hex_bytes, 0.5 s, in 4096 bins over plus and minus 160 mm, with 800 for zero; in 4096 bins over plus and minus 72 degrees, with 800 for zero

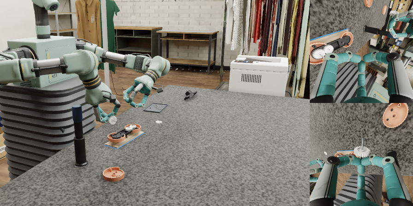R -171 388 1056, 25 93 27, -93 31 -20, 0, tips 0 -9 132, 7 4 133, -6 3 132. L -112 390 1253, -57 58 -59, 13 -64 -75, 7, tips 0 14 131, 9 -5 130, -9 -4 130. Base. Camera 555, 0 30 96, 100 0 0

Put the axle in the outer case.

5716C89E589D7FD3CEFFF800800800800800800800800800800800800800800800E3F800800800800800800800800800800800800
